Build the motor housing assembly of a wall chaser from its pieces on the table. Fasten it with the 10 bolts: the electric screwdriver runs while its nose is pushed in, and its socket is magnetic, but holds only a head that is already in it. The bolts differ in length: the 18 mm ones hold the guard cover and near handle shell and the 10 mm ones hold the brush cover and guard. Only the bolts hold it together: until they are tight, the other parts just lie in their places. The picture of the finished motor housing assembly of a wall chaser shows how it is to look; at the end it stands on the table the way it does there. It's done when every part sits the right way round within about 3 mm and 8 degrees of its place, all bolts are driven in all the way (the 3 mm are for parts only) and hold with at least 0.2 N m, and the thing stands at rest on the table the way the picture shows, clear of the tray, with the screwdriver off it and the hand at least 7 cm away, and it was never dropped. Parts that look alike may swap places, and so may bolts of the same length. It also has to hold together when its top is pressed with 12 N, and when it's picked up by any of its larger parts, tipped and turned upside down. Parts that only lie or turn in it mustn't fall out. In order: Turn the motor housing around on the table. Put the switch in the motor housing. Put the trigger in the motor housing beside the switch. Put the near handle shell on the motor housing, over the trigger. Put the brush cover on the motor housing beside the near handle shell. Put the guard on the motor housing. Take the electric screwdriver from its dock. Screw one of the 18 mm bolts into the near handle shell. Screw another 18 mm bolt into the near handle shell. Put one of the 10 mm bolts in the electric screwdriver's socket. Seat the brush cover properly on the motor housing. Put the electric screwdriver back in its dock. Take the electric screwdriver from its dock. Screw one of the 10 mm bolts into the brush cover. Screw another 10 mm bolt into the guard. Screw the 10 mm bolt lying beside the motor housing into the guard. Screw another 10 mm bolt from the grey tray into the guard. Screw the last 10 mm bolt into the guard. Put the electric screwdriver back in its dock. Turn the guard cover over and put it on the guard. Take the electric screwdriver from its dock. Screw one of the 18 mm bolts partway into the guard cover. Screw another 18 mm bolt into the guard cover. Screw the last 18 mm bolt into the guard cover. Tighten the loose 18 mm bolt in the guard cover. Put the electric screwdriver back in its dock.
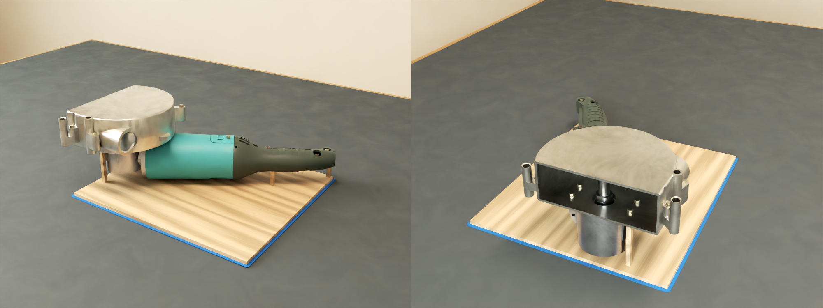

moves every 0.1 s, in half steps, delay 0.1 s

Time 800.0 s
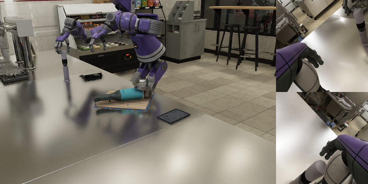C520 R362590714498600497447496415070t515504624i524589625m506589625r490540566e389575801 L431580683500600501590500544070t515496624i521411626m504411625r488410622e525546677

R499564496
R499550496
R497534499
R498518501
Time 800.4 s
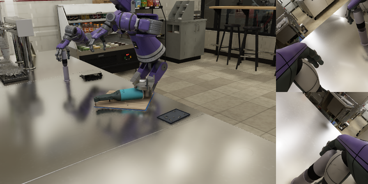C520 R361603713498600497447496415070t515504624i524589625m506589625r490540566e391583803 L431580683500600501590500544070t515496624i521411626m504411625r488410622e525546677

hold
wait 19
R502502499
R506502498
R508502497
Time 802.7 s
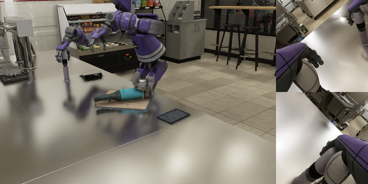C520 R361604713498600497447496415070t515504624i524589625m506589625r490540566e391583804 L431580683500600501590500544070t515496624i521411626m504411625r488410622e525546677

R504504499
R500508500
R498508501
R498506501
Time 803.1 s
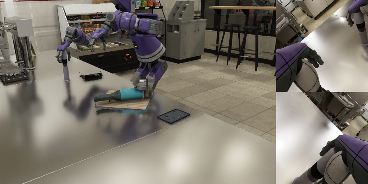C520 R362605713498600497447496415070t515504624i524589625m506589625r490540566e391584804 L431580683500600501590500544070t515496624i521411626m504411625r488410622e525546677

hold
hold
R500500500
hold
hold
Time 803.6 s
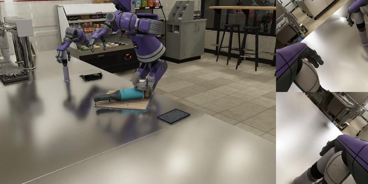C520 R362605713498600497447496415070t515504624i524589625m506589625r490540566e391584804 L431580683500600501590500544070t515496624i521411626m504411625r488410622e525546677

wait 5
Rt500503500i500496500m500497500
Rt500505500i500494500m500495500
Rt500505500i500494500m500495500
Rt500505500i500494500m500495500
Rt500504500i500495500m500495500
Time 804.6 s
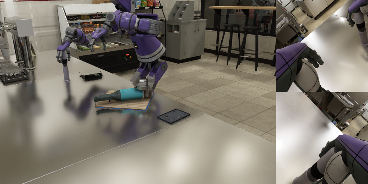C520 R362605713498600497447496415058t515510624i524582625m506583625r490540566e391584804 L431580683500600501590500544070t515496624i521411626m504411625r488410622e525546677

Rt500504500i500495500m500495500
Rt500504500i500495500m500495500
Rt500504500i500495500m500495500
Rt500504500i500495500m500495500
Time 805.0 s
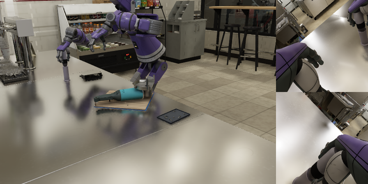C520 R362605713498600497447496415048t515514624i524577625m506578625r490540566e391584804 L431580683500600501590500544070t515496624i521411626m504411625r488410622e525546677

Rt500504500i500495500m500496500
Rt500504500i500495500m500496500
Rt500504500i500495500m500496500
Rt500504500i500495500m501496500
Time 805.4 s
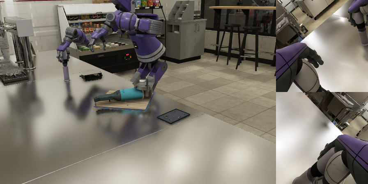C520 R362605713498600497447496415036t515519624i524570625m506571625r490540566e391584804 L431580683500600501590500544070t515496624i521411626m504411625r488410622e525546677

Rt500505500i500501500m501496500
Rt500505500i500501500m500498500
Rt500506499i499495499m500498499
Rt501517496i499489498m499492497r500500498
Rt502527492i498485496m499487495r500500497
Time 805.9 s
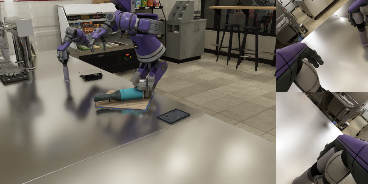C520 R362605713498600497447496415032t515522625i524569625m506570625r490540566e391584804 L431580683500600501590500544070t515496624i521411626m504411625r488410622e525546677

Rt503529491i498485496m499486495r500500497
Rt503530490i498484496m500485495r500500497
Ri498484495r500500497
Rr500500497
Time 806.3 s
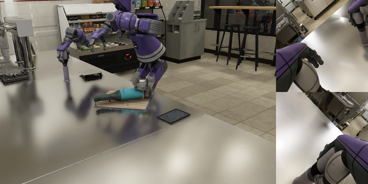C520 R362605713498600497447496415030t515523624i524568626m506568625r490540561e391584804 L431580683500600501590500544070t515496624i521411626m504411625r488410622e525546677

Rr500500497
Rr500501497
hold
Rr500501498
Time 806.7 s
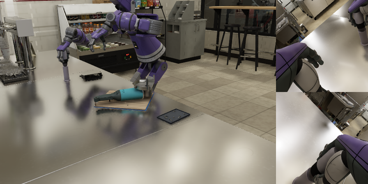C520 R362605713498600497447496415030t515523624i524568625m506568625r490541557e391584804 L431580683500600501590500544070t515496624i521411626m504411625r488410622e525546677

Rr500501499
hold
Rr499501499
hold
Rr500501499
hold
hold
hold
hold
hold
hold
hold
Rt504530490
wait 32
Ri497484495
hold
hold
hold
R500492500
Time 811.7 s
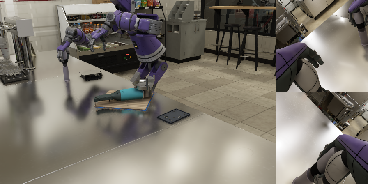C520 R362605713497600497447496415030t515523624i524568625m506568625r490543555e391584804 L431580683500600501590500544070t515496624i521411626m504411625r488410622e525546677

R500480500
R500454500
R501426502
R500408500499500498500
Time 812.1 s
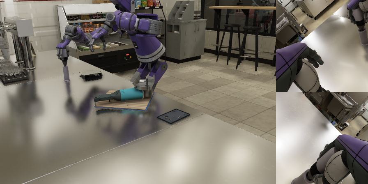C520 R362597713498600497447496415030t517523625i524568625m506568625r490543555e390580802 L431580683500600501590500544070t515496624i521411626m504411625r488410622e525546677

R497400497
R499404509499500498500
R500418530t501530489
R501446561497500499500
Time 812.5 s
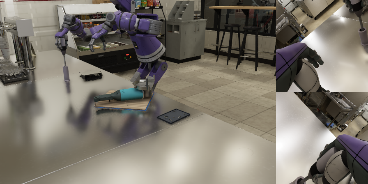C520 R362577716499600497447497415029t517523624i524568625m506568625r490543555e387570800 L431580683500600501590500544070t515496624i521411626m504411625r488410622e525546677

R501478591
R502498593t501530490
R503500571502500499500
R503498542t501530490
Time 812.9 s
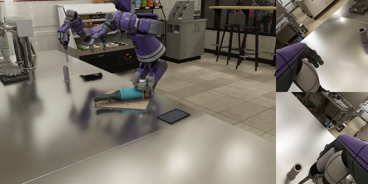C520 R362574733499600496447496415029t517523624i524568625m506568625r490543555e384574813 L431580683500600501590500544070t515496624i521411626m504411625r488410622e525546677

R502498516
Rt501530490
hold
hold
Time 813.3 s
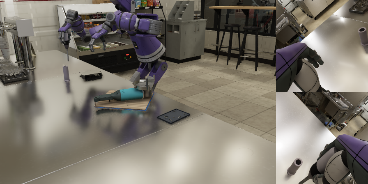C520 R362575735499600496447496415029t516523624i524568625m506568625r490543555e384574815 L431580683500600501590500544070t515496624i521411626m504411625r488410622e525546677

Rt501530490
hold
hold
Rt501530490 B500502500
B500506500
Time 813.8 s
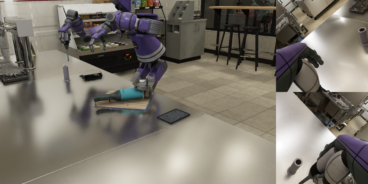C520 R362575735499600496447496415029t516523624i524568625m506568625r490543555e384574814 L431580683500600501590500544070t515496624i521411626m504411625r488410622e525546677

B500510500
B500514500
R502498499 B500517500
B500520500
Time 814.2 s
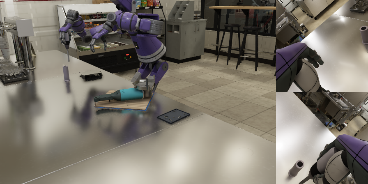C520 R364575732499600496447496415030t516523624i524568625m506568625r490543555e386574812 L433580680500600500590500544070t515496624i521411626m504411625r488410622e528546674

B500523501
Rt501530490 B500527501
B500530500
B500532500
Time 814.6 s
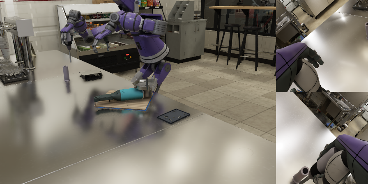C520 R370575724499600496447496415030t515523624i524568625m506568625r490543555e392574803 L439580672500600500590500544070t515496624i521411626m504411625r488410622e534546666

B499533501
B499535501
B500536500
B500537500
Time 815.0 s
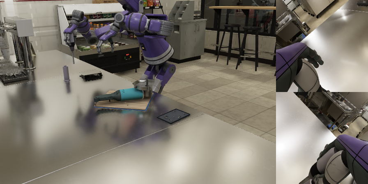C520 R381575711499600496447496415030t515523624i524568625m506568625r490543555e403574788 L449580658500600501590500545070t515496624i521411626m504411625r488410622e545546651

B500538501
B500538501
B500538500
B500538500
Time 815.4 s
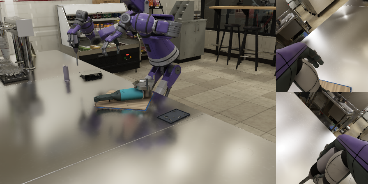C520 R391575697499600496448496415030t515523624i524568625m506568625r490543555e413574775 L459580644500600501589500545070t515496624i521411626m504411625r488410622e555546638

B500537501
B500535501
B500533500
B500531500
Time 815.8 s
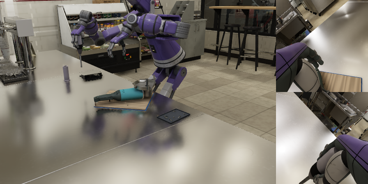C520 R400575683499600496448497415030t515523624i524568625m506568625r490543555e422574762 L469580631500600501589500545070t515496624i521411626m504411625r488410622e565546625

B499529501
B499526501
B500525500
B500522500
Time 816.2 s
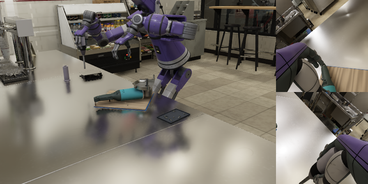C520 R408575674499600496448496415030t515523624i524568625m506568625r490543555e429574752 L477580622500600501589500545070t515496624i521411626m504411625r488410622e572546616

B500517500
B500513500
B500510500
B500506500
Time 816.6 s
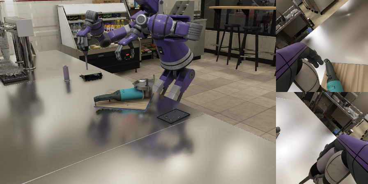C520 R412575668499600496448496415030t515523624i524568625m506568625r490543555e433574747 L481580616500600501589500545070t515496624i521411626m504411625r488410622e576546611

B500502501
B500501511
Rm500485494 B500500528
B500500545
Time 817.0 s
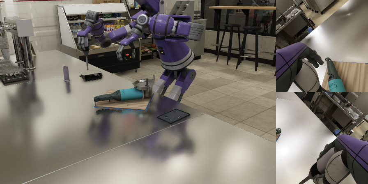C520 R414575664499600496450496414030t515523624i524568625m506568625r490543555e433574742 L484580614500600500588500547070t515496624i521411626m504411625r488410622e581546611

B500500556
B500500560
Ri498485496 B500500554
B500500543
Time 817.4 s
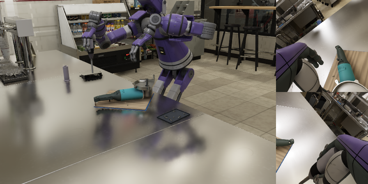C520 R428575643500600496465497406030t515523624i524568625m507568625r490543555e434574723 L506580604500600501579500561070t515496624i521411626m504411625r488410622e602546618

B500500526
Rm499485494
Rt502530490
hold
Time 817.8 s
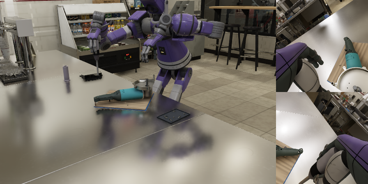C520 R435575635500600496471497404029t515523624i524567626m507568625r490543555e435574717 L514580602500600501575500566070t515496624i521411626m504411625r488410622e607546621

hold
hold
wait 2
Rt503530490
hold
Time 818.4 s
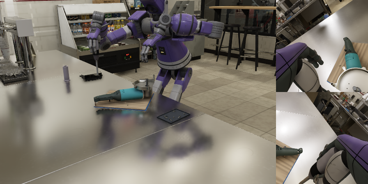C520 R434575635500600496471496404029t515523624i524567626m506568625r490543555e435574717 L514580602500600501575500566070t515496624i521411626m504411625r488410622e607546621

hold
hold
hold
R500500500 L500502500
R500512500e502518495 L500514500e494534496
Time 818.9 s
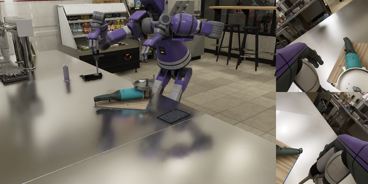C520 R434575635500600496471496404029t516523624i524567626m506568625r490543555e435574717 L514580602500600501575500566070t515496624i521411626m504411625r488410622e607546621

R500530500e505540492 L500532500e489572493
R500544500502500499500e506556487 L500546500502500499500e486592492
R500546500e504560488 L500548500e486594492
R502548499e502562489 L501552502e485594493
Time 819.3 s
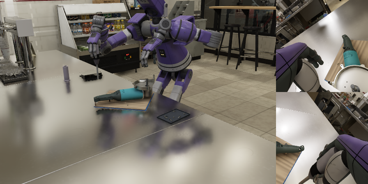C520 R434584635501600497471497404029t516523624i524567626m506568625r490543555e436586716 L514590602500600501575499566070t515496624i521411626m504411625r488410622e605564619

R502540499e500556489 L500544500e485586495
R500528500e498544490 L502532499e485572495
R500510500 L500514500498500501500e486550497
hold
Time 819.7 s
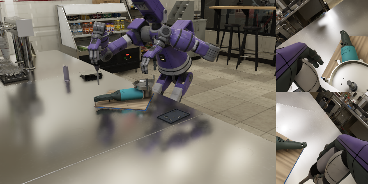C520 R434591635500600497471497404029t516523624i524567626m506568625r490543555e436594714 L514597602500600501575499566070t515496624i521411626m504411625r488410622e602577619

R501496502498500501500
hold
hold
R500498500
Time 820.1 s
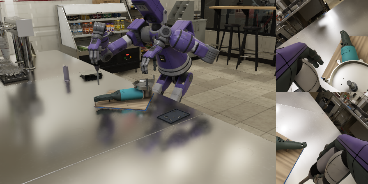C520 R434591635500600496471496404029t516523624i524567626m506568625r490543555e436595714 L514597602500600500575500566070t515496624i521411626m504411625r488410622e601580619

L503500501
hold
L500500500
Lt500501500i500498500m500504499r500501500
Ri497484495 Lt500506500i498493500m500519492r500513498
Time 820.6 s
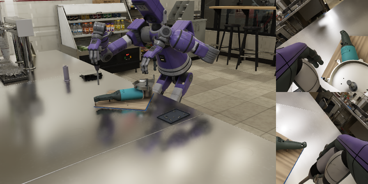C520 R434591635500600496471496404029t516523624i524567626m506568625r490543555e436595714 L514597602500600500575500566070t515496624i521411626m504411625r488410622e601580619

Lt500511500i496487499m501539473r501540481
Lt500513499i495487498m501538459r502544461
Lt500510498m504521465r501529452
Ri498484495 Lm501506479r501510466
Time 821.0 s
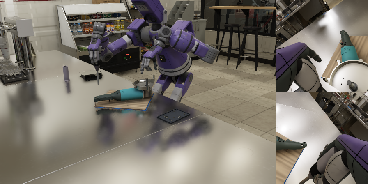C520 R434591635500600496471496404029t516523624i524568626m506568625r490543555e436595714 L514597602500600500575500566069t515507624i517397625m505450597r488450601e601580619

Lm500501491r501502485
Lm500501495r501501495
hold
Rt502529490 Lr500500499
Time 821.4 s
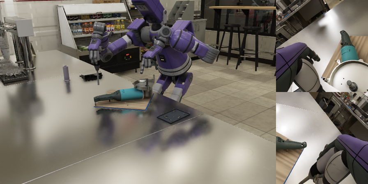C520 R434591635500600496471496404029t516523624i524567626m506568625r490543555e436595714 L514597602500600500575500566072t515512623i515395624m506457575r490460566e601580619

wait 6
Lt500494502i500501501
L510502492499490503500t500487502i500506502
L519502482498474505500t500485500i500512501
L531504469498460507500t500488497i500512501
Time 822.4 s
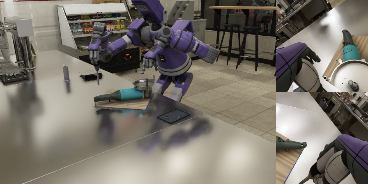C520 R434591635500600496471496404029t516523624i524567626m506568625r490543555e436595714 L515597600499600500571501570060t515503625i515399625m506457574r490460566e602580619

L541508460496448508500t500491492i500510496
L547510455497442510500t501488484i500510488
L547506453495440510500i501512483
L548506450495438510500t501489491i501510487
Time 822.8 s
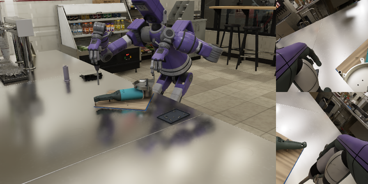C520 R434591635500600496471496404029t516523624i524567626m506568625r490543555e436595714 L525599590492600495533507594032t516485610i516420614m506457574r490460566e608579622

L545506454495438510500t501489497i501510494
L546506456497438510500t501490498i501509498
L546506456497438510500t500491499i501511499
L543508454495440508500
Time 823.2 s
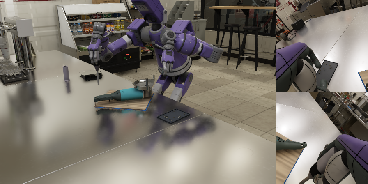C520 R434591635500600496471496404029t516523624i524567626m506568625r490543555e436595714 L535600580488599488487510599014t517473606i517432607m506457574r490460566e608581622

Rm499485493 L542510453495438508500
L542512453495438510500t500498500i500501500
L544510452495438510500t500499498i501508497m500500498r500499499
L544510452497440510500t501490494i503516492m500500497r500500497e479498490
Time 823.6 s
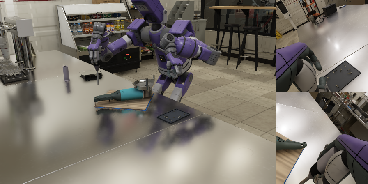C520 R434591635500600496471496404029t516523624i524567626m506567625r490543555e436595714 L544602570488597480447511584008t517469606i518436607m506457574r490460566e605583621

L542512453497440510500t503481489i505522487m500500497r500500497e484470487
L544522452495438510500t503483492i503514493m500500497r500500497e486464486
Rm500486494 L543532454495440508500t500505505i498490507m500500502r500500503e483478489
L535558462496450508500m500500502
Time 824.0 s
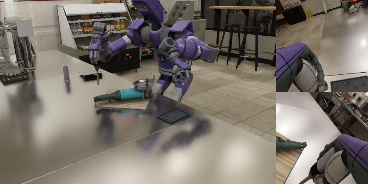C520 R434591635500600496471496404029t516523624i524567626m505567625r490543555e436595714 L555607558492596472412506546000t518460603i520448603m506457571r490460563e601578618

Rt501529490 L525584474498466505500m500500502r500500503
L517600487497482503500i499496501m500500502e495530504
L508600497
L503586501500498500500
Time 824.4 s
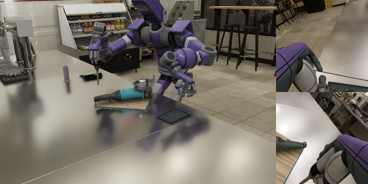C520 R434591635500600496471496404029t515523624i524567626m506568625r490543555e436595714 L559624554495595470405504530003t518466606i518439608m506457574r490460566e599583618

L501564502
L500536500
L500512500
hold
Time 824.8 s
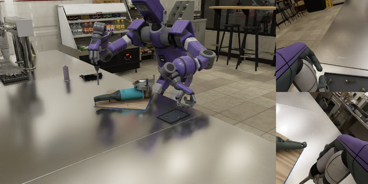C520 R434591635500600496471496404029t515523624i524567626m506568625r490543555e436595714 L559636554495595470405504530004t518467606i518439608m506457574r490460566e598588619

hold
L500500500
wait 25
L499506498
L493522494
L491532493
L493532494
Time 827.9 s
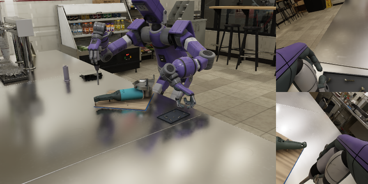C520 R434591635500600496471496404029t515523624i524567626m506568625r490543555e436595714 L558638554495595470405504530004t518467606i518439608m506457574r490460566e597589619

L497524497
Rt501529491 L500514500
L500506500
L498504501
